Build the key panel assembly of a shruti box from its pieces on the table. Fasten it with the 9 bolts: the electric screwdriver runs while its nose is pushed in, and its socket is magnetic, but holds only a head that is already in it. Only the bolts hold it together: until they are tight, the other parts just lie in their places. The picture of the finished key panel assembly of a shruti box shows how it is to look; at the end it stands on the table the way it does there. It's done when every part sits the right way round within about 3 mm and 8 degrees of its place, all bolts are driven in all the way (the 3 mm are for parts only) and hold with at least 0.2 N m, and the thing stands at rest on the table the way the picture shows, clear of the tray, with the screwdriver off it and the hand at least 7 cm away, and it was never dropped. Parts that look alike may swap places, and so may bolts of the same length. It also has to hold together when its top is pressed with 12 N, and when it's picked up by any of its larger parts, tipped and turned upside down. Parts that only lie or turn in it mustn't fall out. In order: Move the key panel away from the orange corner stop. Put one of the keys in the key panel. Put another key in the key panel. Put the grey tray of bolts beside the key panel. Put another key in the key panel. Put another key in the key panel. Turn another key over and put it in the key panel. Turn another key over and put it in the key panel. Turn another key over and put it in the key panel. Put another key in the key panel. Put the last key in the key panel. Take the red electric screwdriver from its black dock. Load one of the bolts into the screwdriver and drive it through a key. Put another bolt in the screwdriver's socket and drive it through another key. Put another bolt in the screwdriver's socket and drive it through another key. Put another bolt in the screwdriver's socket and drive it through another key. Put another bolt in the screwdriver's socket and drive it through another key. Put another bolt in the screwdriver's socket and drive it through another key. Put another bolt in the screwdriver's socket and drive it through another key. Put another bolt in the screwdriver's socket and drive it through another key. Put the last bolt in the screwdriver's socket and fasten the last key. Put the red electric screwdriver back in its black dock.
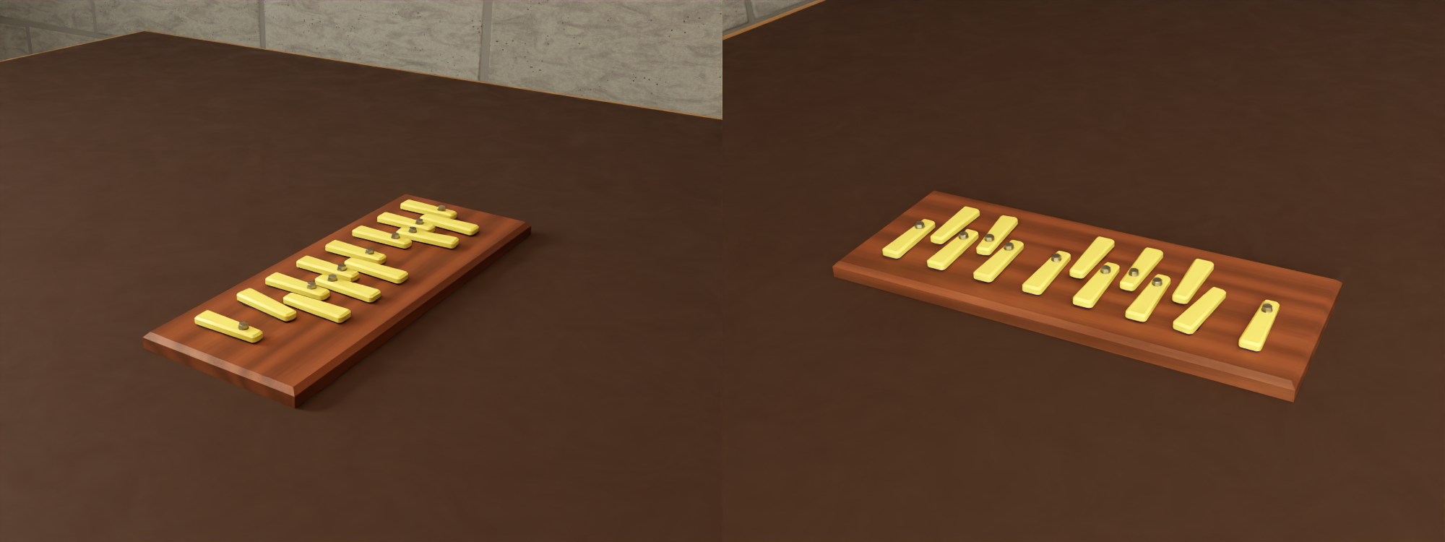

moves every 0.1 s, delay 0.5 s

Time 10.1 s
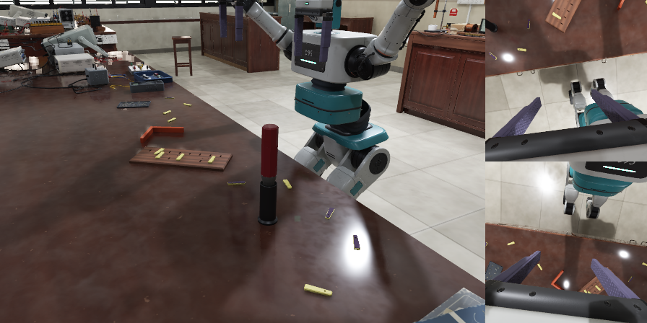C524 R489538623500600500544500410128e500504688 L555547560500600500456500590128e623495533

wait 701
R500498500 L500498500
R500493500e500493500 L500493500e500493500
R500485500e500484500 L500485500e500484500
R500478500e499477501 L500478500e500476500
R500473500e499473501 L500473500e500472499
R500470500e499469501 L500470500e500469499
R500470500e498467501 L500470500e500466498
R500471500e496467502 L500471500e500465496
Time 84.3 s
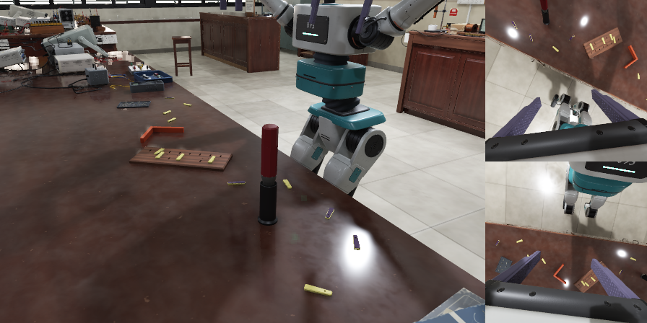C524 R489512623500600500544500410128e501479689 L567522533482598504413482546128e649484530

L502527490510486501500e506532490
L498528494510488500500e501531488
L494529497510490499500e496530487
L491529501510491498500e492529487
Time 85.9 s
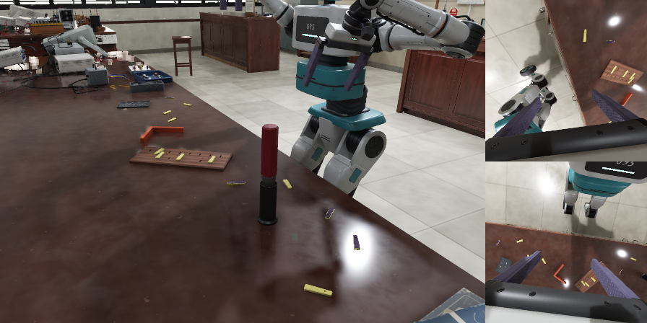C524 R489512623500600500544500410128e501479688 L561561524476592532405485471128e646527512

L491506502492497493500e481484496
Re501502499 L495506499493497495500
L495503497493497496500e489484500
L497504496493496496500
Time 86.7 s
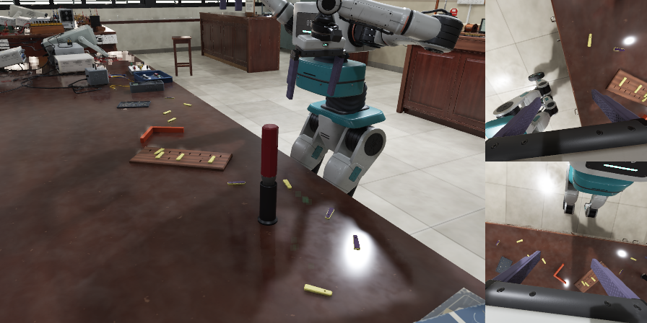C524 R489512623500600500544500410128e500478689 L551569528492598517407498464128e628523506

L499499496496498499500
L500499497497498499500e498494501
L500500497498499499500
hold
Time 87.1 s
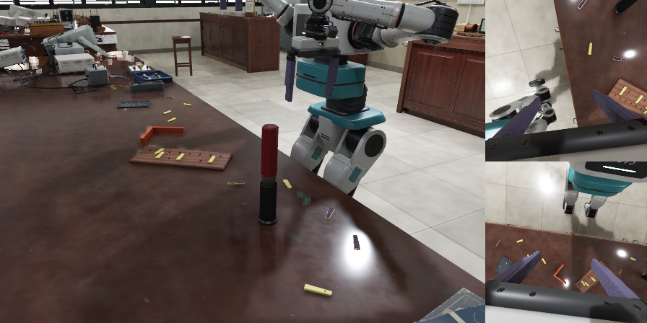C524 R489512623500600500544500410128e500479688 L550570527496600507409500459128e625517507

L500500500
hold
hold
hold
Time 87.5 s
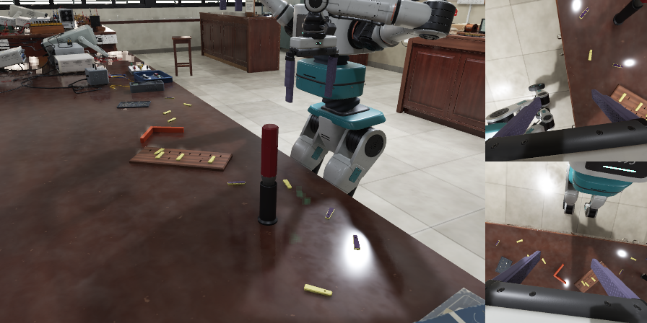C524 R489512623500600500544500410128e500479688 L550571525499600501410500456128e623513507

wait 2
B505500500
B518500500
B532500501
B538500501
L499501499 B532500500
B516500500
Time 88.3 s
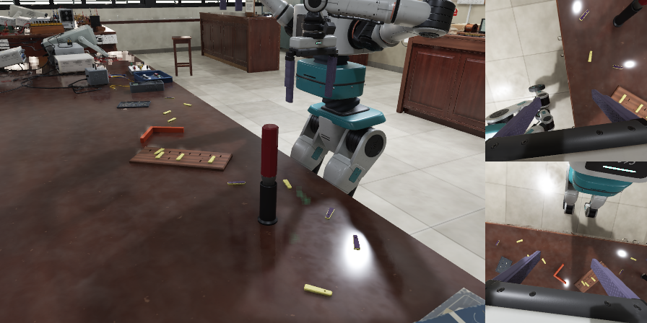C524 R489512623500600500544500410128e501479688 L550571524500600500410500456128e623513507

hold
hold
hold
hold
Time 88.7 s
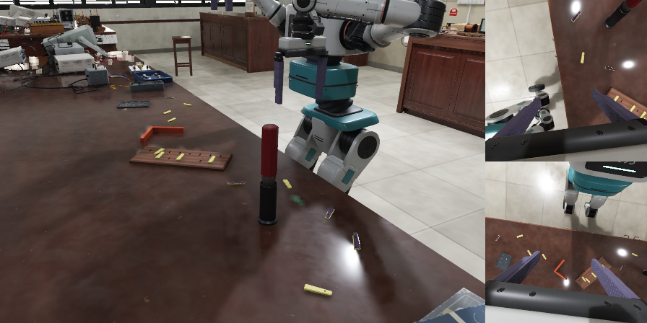C524 R479513617500600500544500410128e490479683 L540571519500600500410500456128e613513502

hold
hold
hold
hold
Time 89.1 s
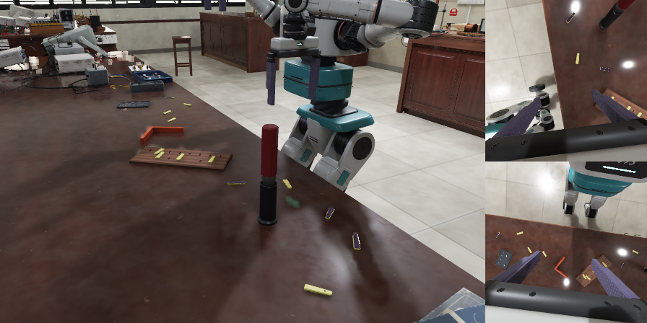C524 R476512616500600500545500410128e487479681 L537570517500600500410500456128e609513500

hold
hold
hold
hold
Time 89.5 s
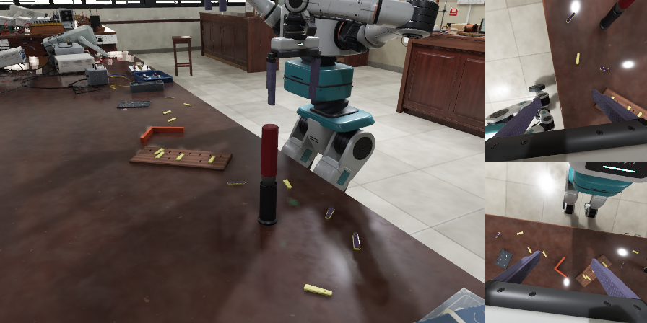C524 R475512616500600500545500410128e487479681 L537571517500600500410500456128e609513500

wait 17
R498502503500503500500 L496502501500499500500
R496506507500506500494e501499509 L490504502500497500500
R491513514500513500500e503496519 L480508503501494501500
R487518521500520500487e505495528 L470512504502491501500
R483523528500525499500 L462516505502488501500
R480527531500528499494e499508533 L457520506501486501500
R478528533500530499500 L454521507501486502500
R478527533500531499493 L453521507502486503500
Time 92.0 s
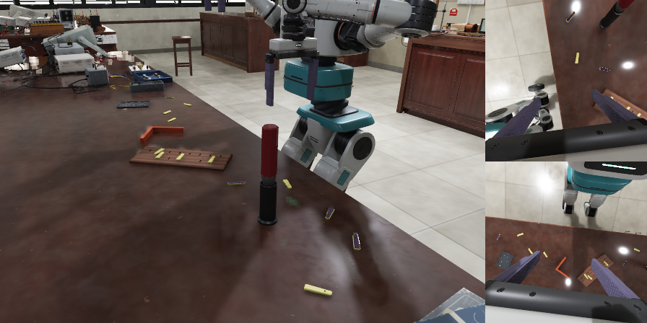C524 R475514617500600500541500409128e487479683 L534571518500600500411500454128e607512500

R479527534499530500500 L453520508502486503500
R480528535500530500494e503514532 L453520508501485503500
R480528534500530500500 L453520508501485503500
R480528533500530500493 L454521509501485503500
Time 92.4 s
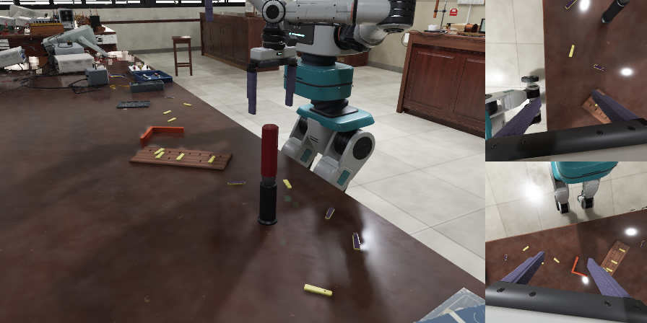C524 R469522626501600500512500401110e487480696 L521577519499600503419501442128e593509501

R478529532500530499500 L453521509501486503500e462507517
R477530532499530499494 L453519508501486504500
R478529532499530500500 L452519506501485504500
R479528532500530500494 L452520506501485503500
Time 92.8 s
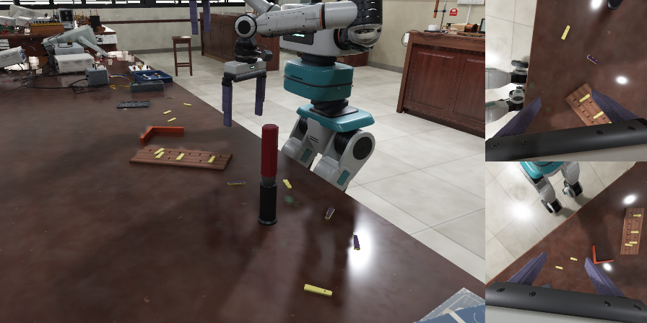C524 R458536643502600499460499408097e487486710 L498587523495600505435500424128e575510504

R479528531500530500500 L453518506500486503500
R478529531500530500493 L455517506500487503500
R477528533500530501500e502523515 L464518505500489503500
R477528534500531501494 L476521503499493503500
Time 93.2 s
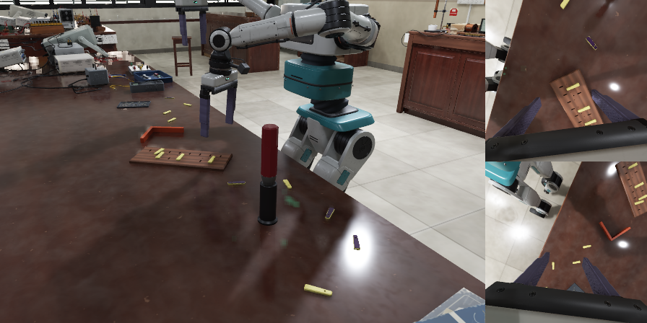C524 R449548657502600497424499435084e488493721 L478596526491599505453500412128e558514512

R478527534500531501500 L487519500499497502500
R478526533500530501493e503519510 L495514499
R478527533499530501500 L499509499
R478528532499530501494
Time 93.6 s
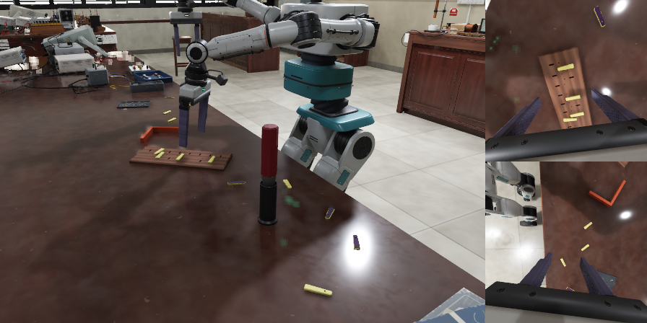C524 R440561671501600496403500476071e489501729 L458604529487599505473501404128e541523525

R479528532500530501500
R481528532500530501494
R480528532500530501500e498514501
R479528533500530501493
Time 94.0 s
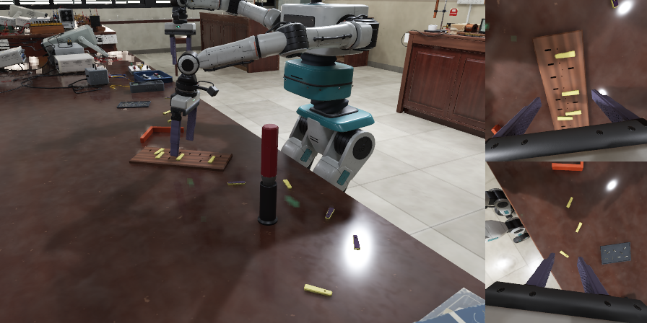C524 R430573685498600496403499523058e490510734 L452612530485599503479500402128e536530531

R479528533500530501500
R479528532500530501494
R479528533501530501500
R479528534501530501495
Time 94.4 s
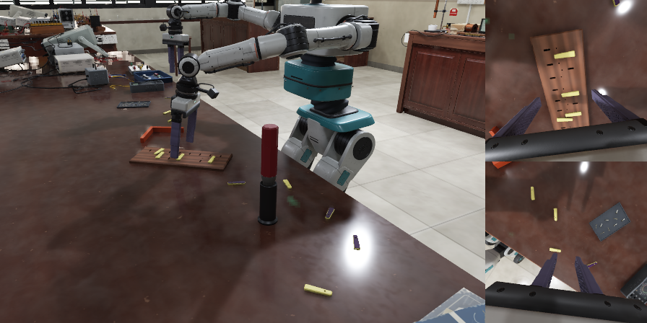C524 R421586699496600496423499564046e490516736 L452613530485599503479500402128e536530531

R480526530501528502500
R482522525500524502500
R488517515500515501500
R494513507501506501500
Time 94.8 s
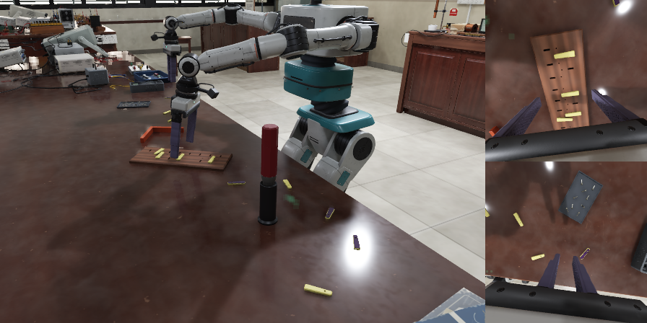C524 R412598714494600498459499591033e487521734 L452613530485599503479500402128e536530531

R498507502501501501500
R499502500
hold
hold
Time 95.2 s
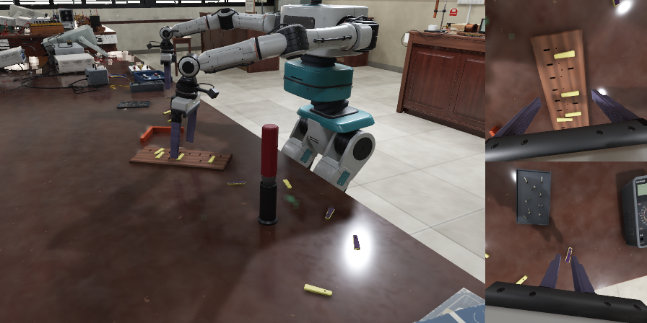C524 R403609727493600501500499600028e481526726 L451613530485599503479500402128e536530531

hold
hold
hold
hold
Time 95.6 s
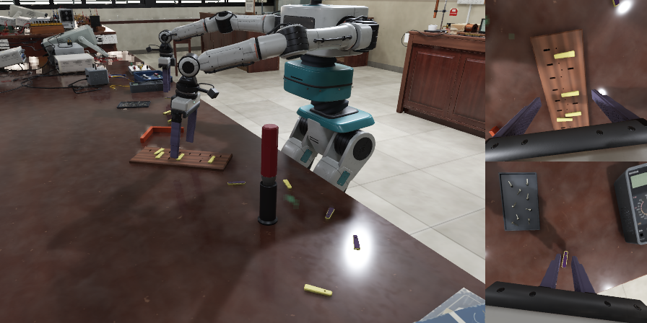C524 R402613729493600502506498600028e480528724 L452613530485599503479500402128e536530531

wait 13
L499502500
L498506500
L498510501
L498512501
L499511500
L500510500
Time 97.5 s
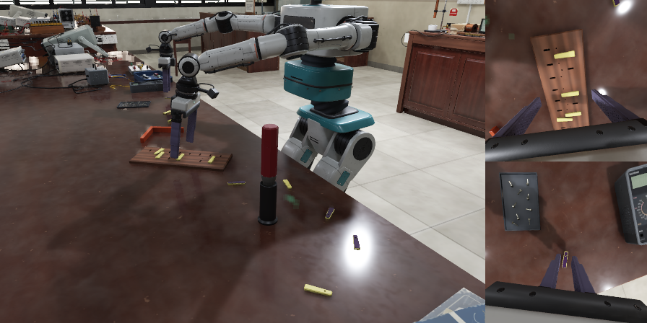C524 R402613729493600502506498600028e480528724 L452613530485599503479500402128e536530531

L500509500
L500508500
L500505500
hold
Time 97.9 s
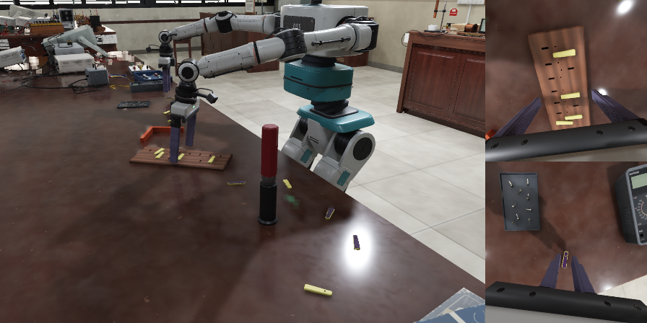C524 R402613729493600502506498600028e480528724 L451617530485599503479500402128e535533533

hold
hold
hold
hold
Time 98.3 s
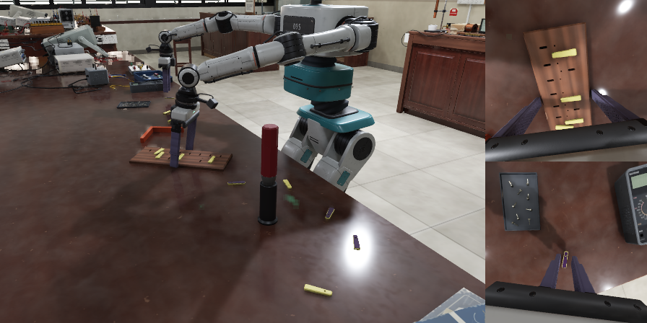C524 R402613729493600502506498600028e480528724 L451621530485599503479500402128e534535534

L500500500500500500460
L500500500500500500460
L500500500500500500460
L500500500500500500460
L500500500500500500490
L500500500500500500490
L500500500500500500490
hold
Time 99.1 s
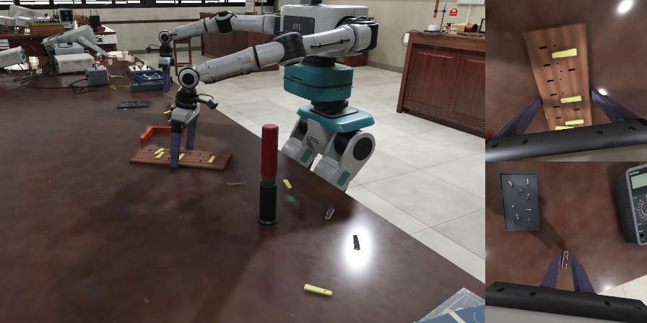C524 R402613729493600502506498600028e480528724 L451621530485599503479500402128e534536534

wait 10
L500499500
L500496500
L500490500
L501484500
L503480500
L509485502500506500500e508484487
L515491503500514500500
L520496503501518500500
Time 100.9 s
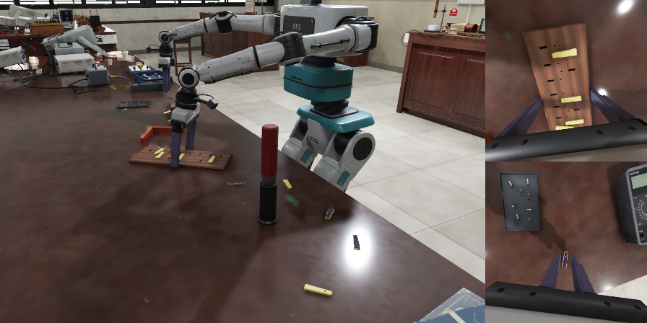C524 R402613729493600502506498600028e480528724 L451621530485599503479500402121e534535534

L522498503501519500500
L523499504500519500500
L523499504500519499500
L523499503500519499500
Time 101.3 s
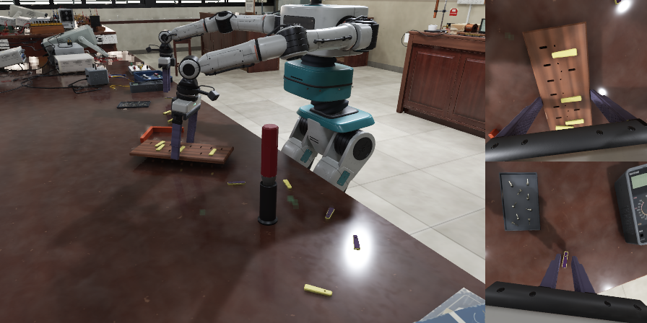C524 R402613729493600502506498600028e479528724 L453614530485599503476499403121e537530530

L523499503501519500500
L523499504501519500500
L523499504500519499500
L523500504500519499500
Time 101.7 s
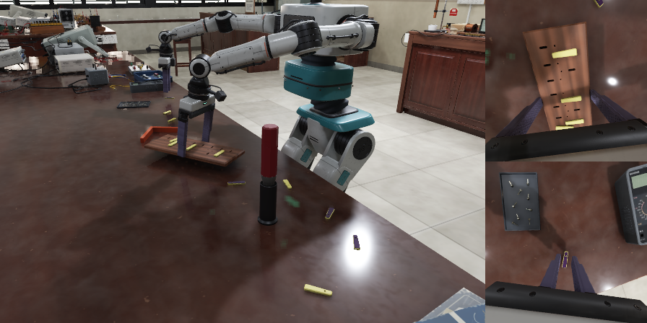C524 R402613728493600502506498600028e479528724 L462613532486599507450499414121e544527521

L523500504500518500500
L521500503500517500500
L518501502500516499500e509497495
L512507501500510499500
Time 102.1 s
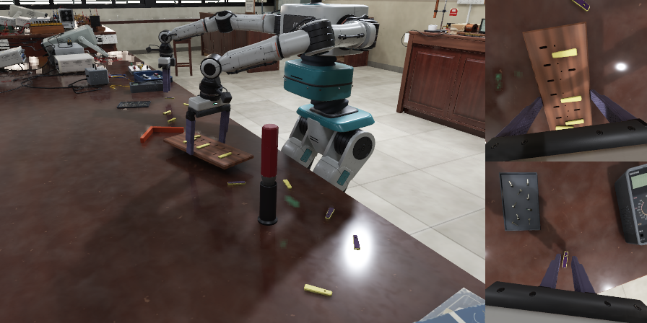C524 R402613729493600502506498600028e479528724 L471613533488599511429499430121e552526514

L507513501
L503513500
L501511500
L500507501
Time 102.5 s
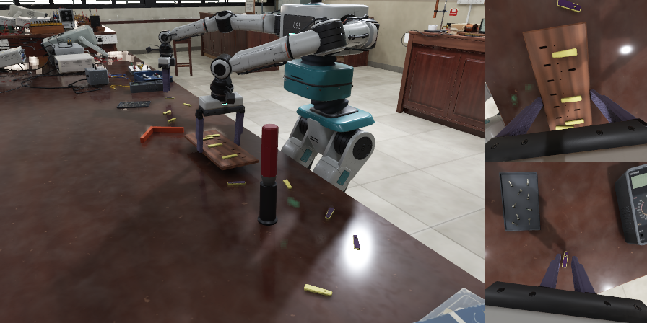C524 R402613728493600502506498600028e479528724 L482613535492599514411499455121e558525510

L500504501
L500503500
L500504499
hold
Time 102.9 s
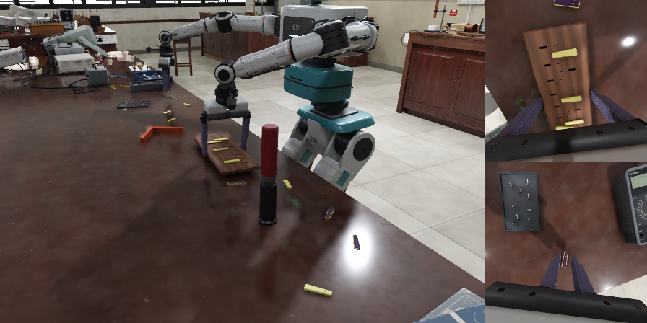C524 R402613729493600502506498600028e480529724 L486618536494599514407500464121e559527509

L501502500500500500500
hold
hold
hold
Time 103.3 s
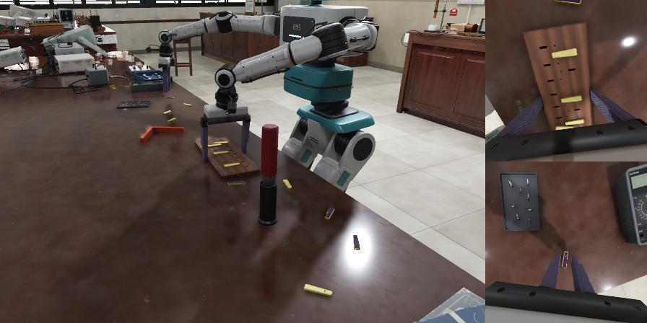C524 R402613729493600502506498600028e480529724 L486621536494599514407500463121e559528510

hold
L501502500500500500515
hold
hold
hold
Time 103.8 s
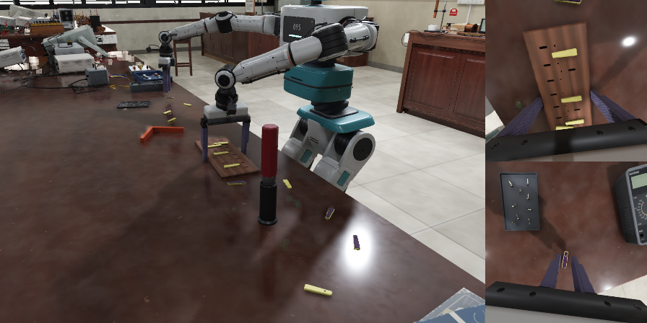C524 R402613729493600502506498600028e480529724 L486621536494599514407500463121e558528510

hold
L499500500
hold
L500500500
hold
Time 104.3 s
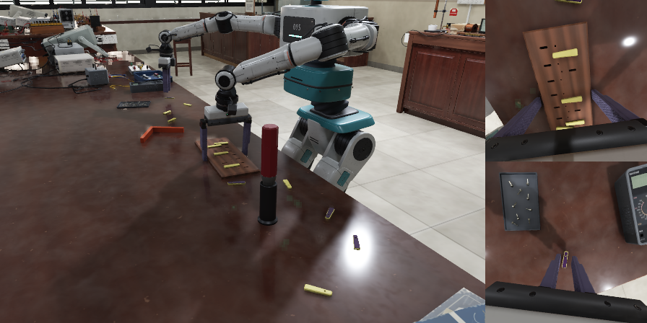C524 R402613729493600502506498600028e480529724 L486621536494599514407500463128e559528510

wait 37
R500502500
R499506500
R497511500
R496515499
R496517498500501500500
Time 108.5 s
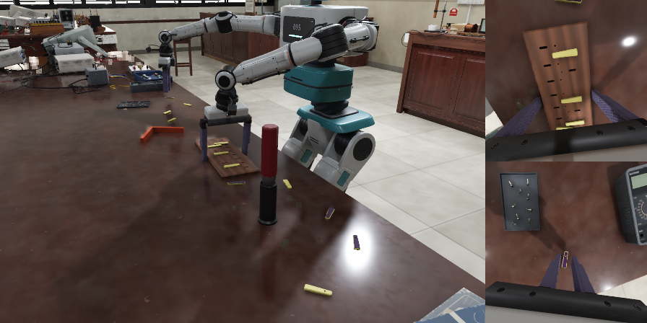C524 R402613729493600502506498600028e480529724 L486621536494599514407500463128e559528510

R498515499
R500510501
R500504501
hold
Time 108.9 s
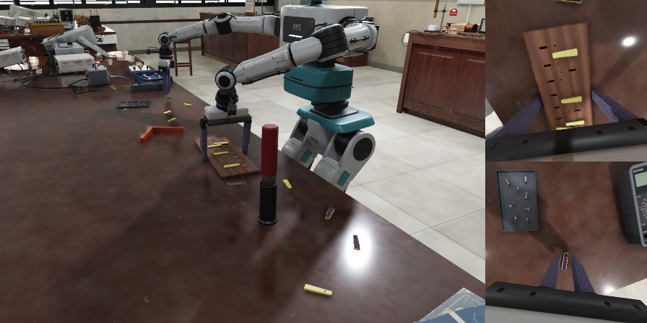C524 R401616729493600502506498600028e479530722 L486621536494599514407500463128e559528510

hold
R500500500500500500473
hold
hold
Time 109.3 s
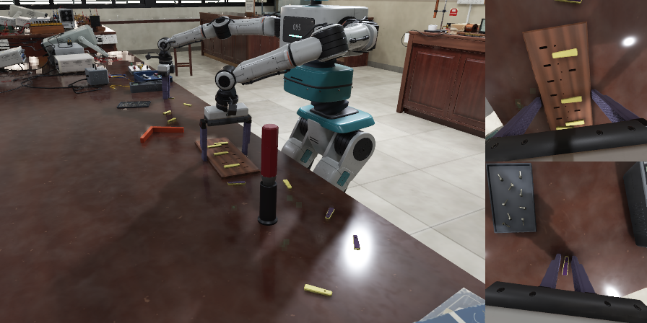C524 R400622728493600502507498600028e477534719 L486622536494599514407500463128e559528510

hold
hold
hold
hold
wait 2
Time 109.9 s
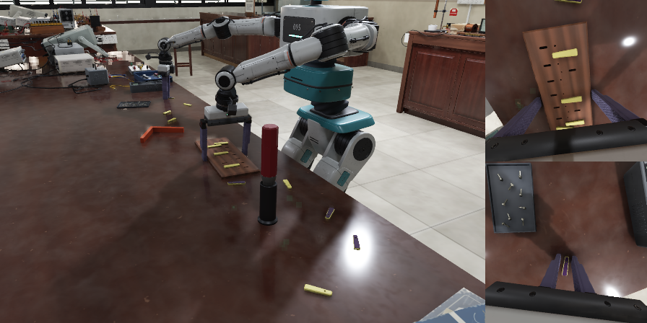C524 R400622728493600502507498600028e477534719 L486621536494599514407500463128e559528510

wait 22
R500497500 L500496500
R500492500 L500491500
R501483499 L500483501
R503475496 L500475504500500500486
R507475488500493500500 L500473511506500503500
R513481477499482500500 L502478521516499506469
R519486468499475500500 L503482529524499509500
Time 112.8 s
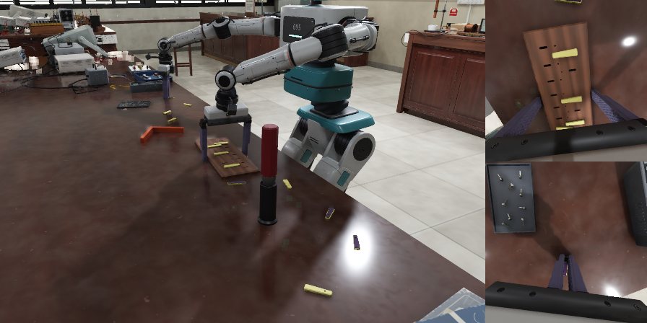C524 R400621728493600502507498600010e477534719 L486621536494599514407500463128e559528510

R524490462499472501500 L503484536528499511482
R526492459499470501500 L504484540530498512500
R527492458499470500500 L505483540530498512483
R527491457499470499500e508495508 L505481539530498513500
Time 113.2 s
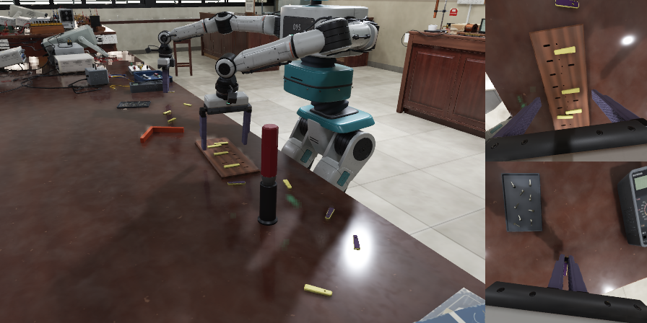C524 R402612726492600502503498600010e480528724 L486611538492598518407499463120e561525508

R527491457498470500500 L505481538530498513483
R527491458498470500500 L506482537529498513500
R527491459499470500500 L506482536529498513486
R527490459499470499500 L506481533528498513500
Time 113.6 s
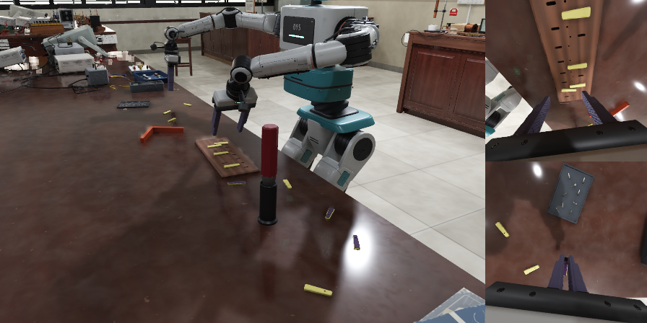C524 R411607711490599498462498593010e487524734 L487604553477582553408500461080e575533502

R527490459498470499500 L506482531526499512495e510535509
R527490460498470499500e495493493 L504486525520499510500
R528490460499470499500 L502491516514499507500
R527489459499470499500 L502494508508499504500
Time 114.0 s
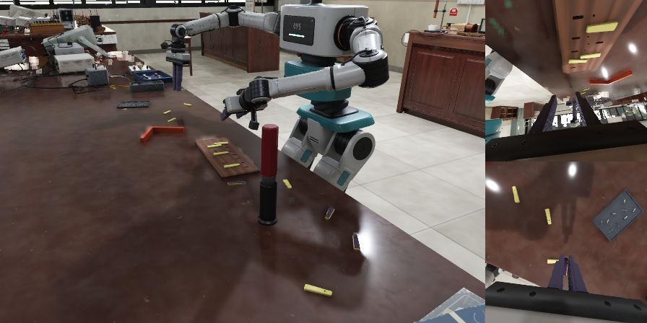C524 R422604694491599494429498571010e490523738 L489596567464551578409500459046e586546501

R527490460498471499500 L501498503503500501500
R527491458493475499500
R527493455485482497500e499500499 L500501500
R528494452477489495500
